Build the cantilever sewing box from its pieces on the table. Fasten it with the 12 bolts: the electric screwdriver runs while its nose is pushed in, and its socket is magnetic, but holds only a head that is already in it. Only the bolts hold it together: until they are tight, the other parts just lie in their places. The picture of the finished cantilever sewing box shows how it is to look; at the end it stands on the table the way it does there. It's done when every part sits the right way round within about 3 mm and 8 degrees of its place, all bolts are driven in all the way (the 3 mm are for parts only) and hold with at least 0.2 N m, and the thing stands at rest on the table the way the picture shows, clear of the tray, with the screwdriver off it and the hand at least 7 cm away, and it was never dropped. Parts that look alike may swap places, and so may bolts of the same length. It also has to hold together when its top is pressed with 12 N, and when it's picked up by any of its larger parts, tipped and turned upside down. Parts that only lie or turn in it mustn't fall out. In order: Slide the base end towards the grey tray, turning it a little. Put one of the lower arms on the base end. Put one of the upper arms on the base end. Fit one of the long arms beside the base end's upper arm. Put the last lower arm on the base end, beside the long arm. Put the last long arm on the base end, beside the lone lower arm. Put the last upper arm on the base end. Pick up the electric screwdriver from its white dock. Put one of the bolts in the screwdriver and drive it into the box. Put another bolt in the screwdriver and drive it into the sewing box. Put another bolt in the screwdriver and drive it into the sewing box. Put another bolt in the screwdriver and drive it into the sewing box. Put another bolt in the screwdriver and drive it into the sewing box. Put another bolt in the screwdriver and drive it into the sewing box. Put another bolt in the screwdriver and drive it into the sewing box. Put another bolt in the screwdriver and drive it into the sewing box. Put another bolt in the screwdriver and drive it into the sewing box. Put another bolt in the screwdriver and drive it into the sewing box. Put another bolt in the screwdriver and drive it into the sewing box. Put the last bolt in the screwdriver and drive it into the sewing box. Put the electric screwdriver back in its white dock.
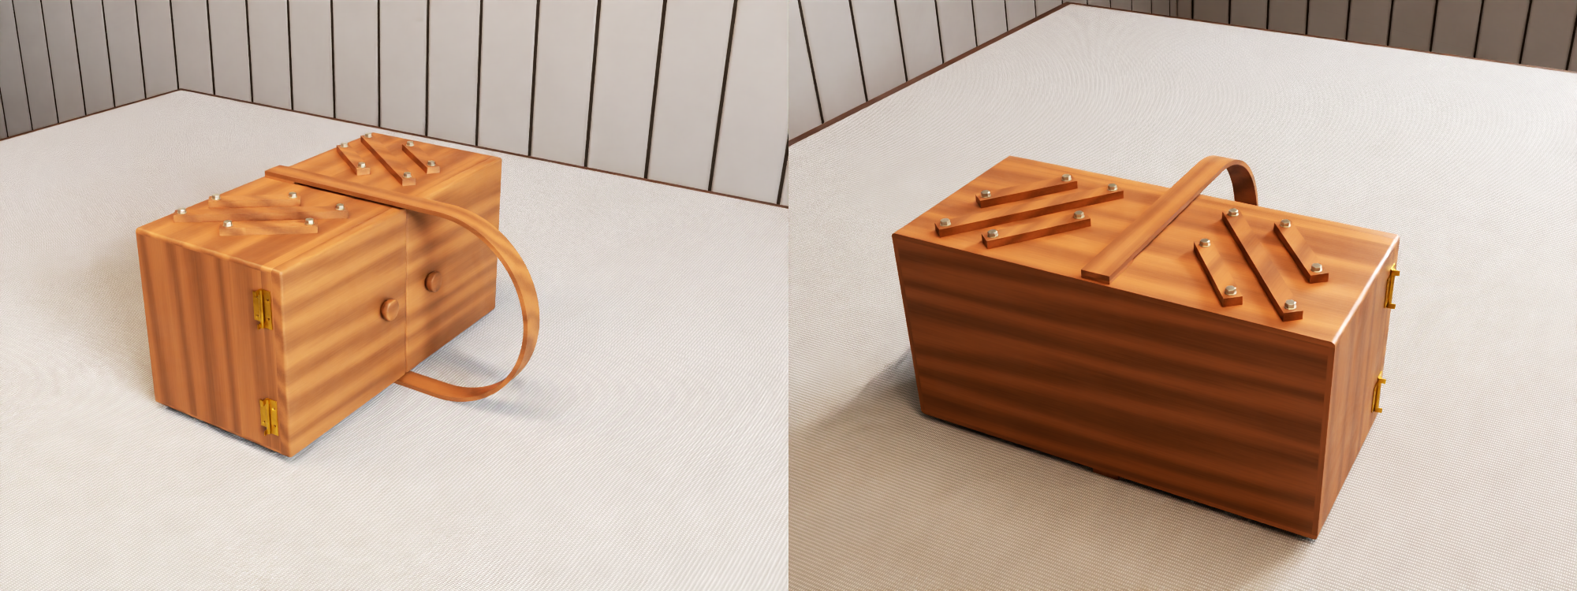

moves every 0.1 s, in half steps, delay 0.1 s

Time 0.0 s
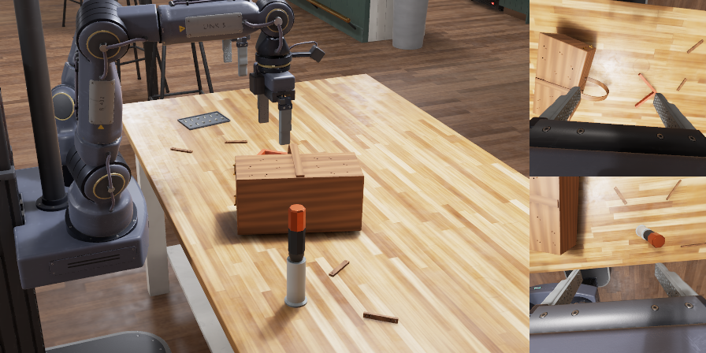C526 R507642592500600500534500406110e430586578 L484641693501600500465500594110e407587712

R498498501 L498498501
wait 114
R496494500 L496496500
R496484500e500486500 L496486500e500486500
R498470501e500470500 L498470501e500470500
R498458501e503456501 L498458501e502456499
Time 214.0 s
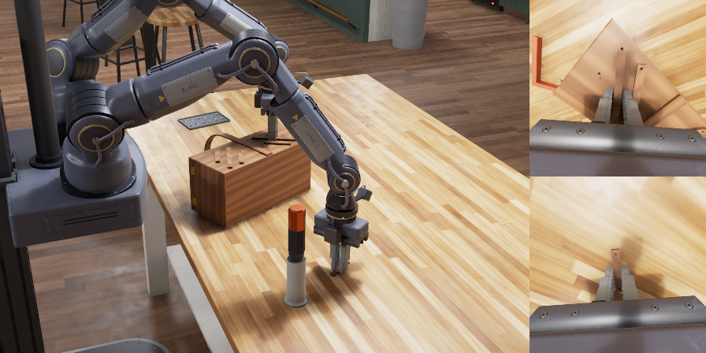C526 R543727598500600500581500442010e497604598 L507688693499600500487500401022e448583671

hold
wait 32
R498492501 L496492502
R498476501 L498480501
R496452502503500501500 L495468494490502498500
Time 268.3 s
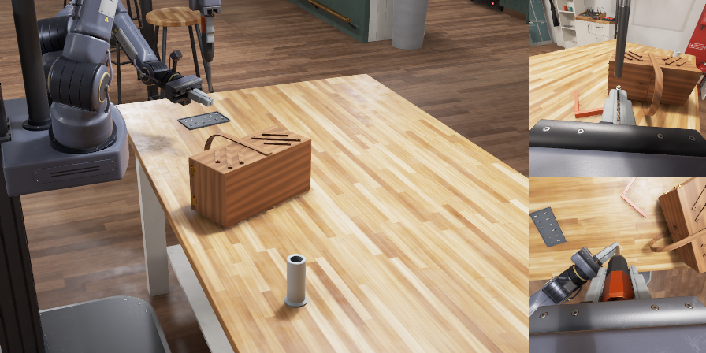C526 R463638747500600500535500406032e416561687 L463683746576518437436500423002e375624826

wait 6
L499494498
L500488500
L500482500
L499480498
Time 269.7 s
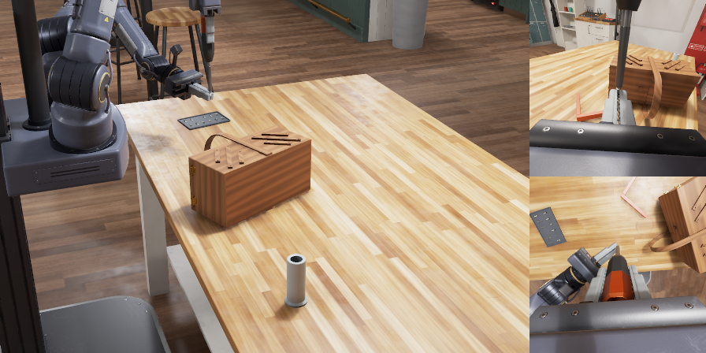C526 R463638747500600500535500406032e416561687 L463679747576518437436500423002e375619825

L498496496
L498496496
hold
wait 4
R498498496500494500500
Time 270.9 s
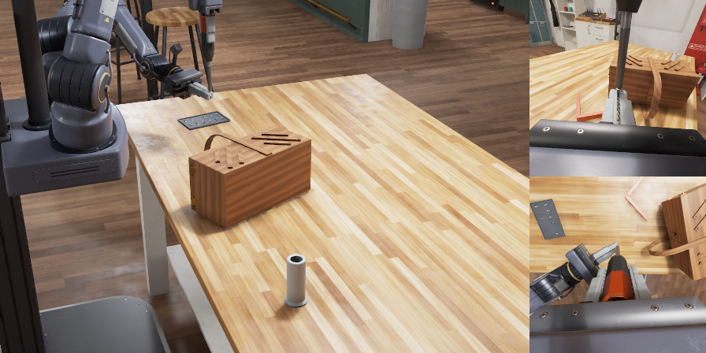C526 R463638747500600500547500412032e417561685 L463679747576518437436500423002e374619825

R500498496500466500500
R498498496500464500500
R498498496500464500500
R498498496500466500500
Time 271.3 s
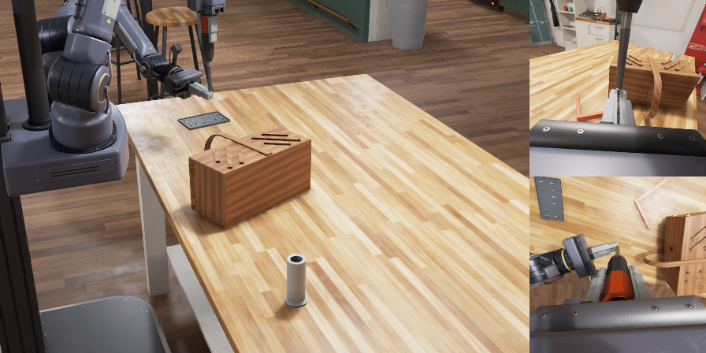C526 R463638747500600500569500428032e419561684 L463678747576518437436500423001e374619825

R498498496500466500500
R499500498500466500500
R499498498498464501500
R498498496500466500500
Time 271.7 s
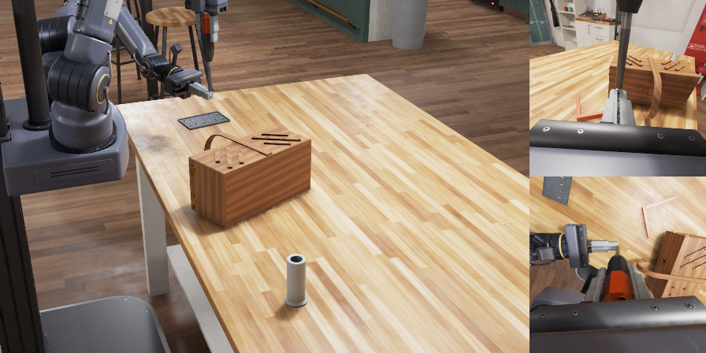C526 R463638747500600500586500449032e421561682 L463678747576518437436500423001e374619825

R498498496500466500500
R498498496500476500500
R498498496500500500500
R498498496500512500500
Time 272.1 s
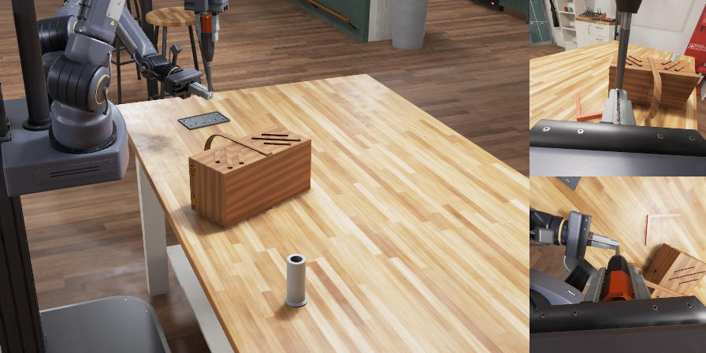C526 R463638747500600500595500470032e423561681 L463678747576518437436500423002e374619825

R498498496500508500500
hold
hold
hold
hold
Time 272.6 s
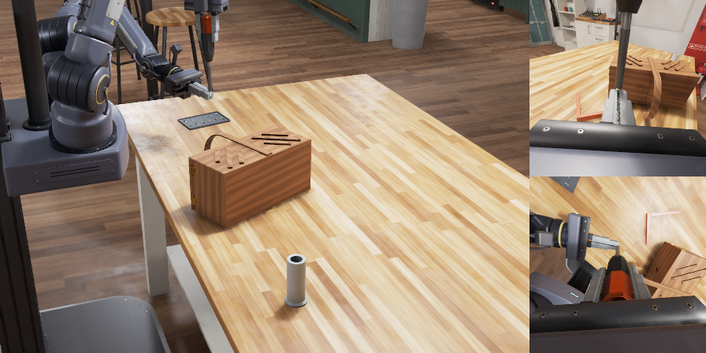C526 R463638747500600500594500465032e423561681 L463678747576518437436500423002e374619825

hold
Re527506488
hold
hold
R499498498500488500500
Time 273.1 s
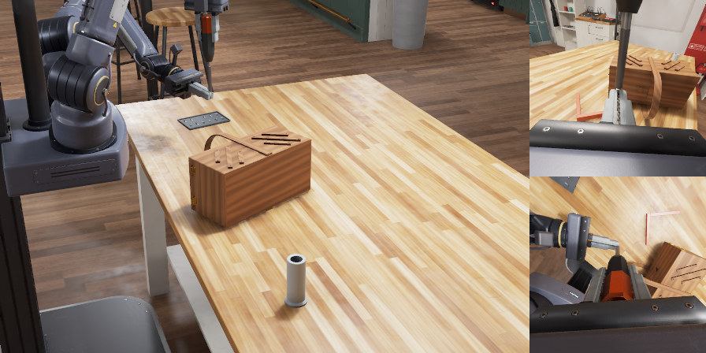C526 R463638747500600501594500465032e426561679 L463678747576518437436500423002e374619825

R499498498500474500500
R499498498500468500500
R499498498499464498500
R496498497499464498500
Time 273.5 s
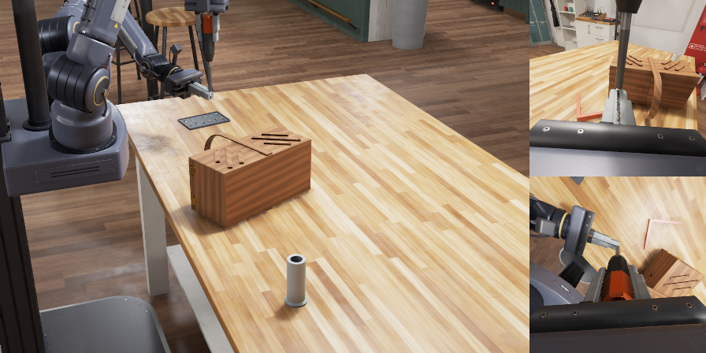C526 R463638747500600500599500484032e428562679 L463678747576518437436500423002e374619825

R496498497500466500500
R497496495500466500500
R499498494500466500500
R499498494500466500500
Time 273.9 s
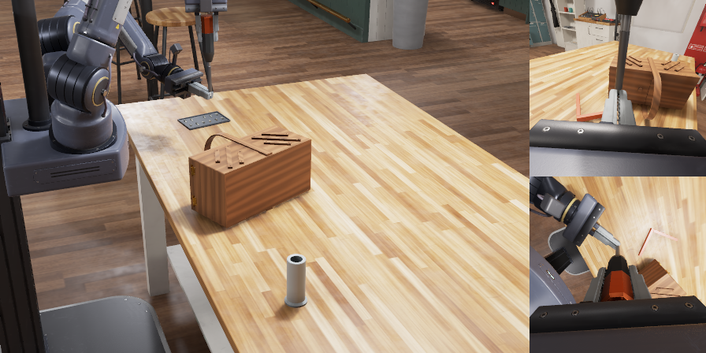C526 R463638747500600500599500510032e429562678 L463678747576517437436500423002e374619825

R502498495500466500500
R501500497500464500500
R499498498500468500500
R499498498499486498500
